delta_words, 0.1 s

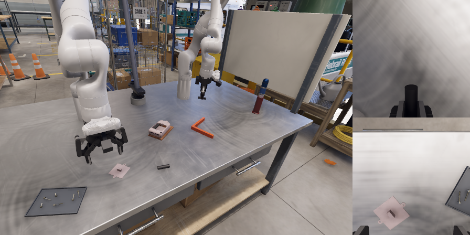R -205 411 428, 0 100 0, -85 0 -52, 85. L 187 439 1015, 2 97 25, -19 25 -95, 13. Camera 554, 3 52 86, 100 -6 0

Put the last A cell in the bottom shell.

R right 0 L left 20 down 1 near 23 tipaway 1 cw 9 close 6
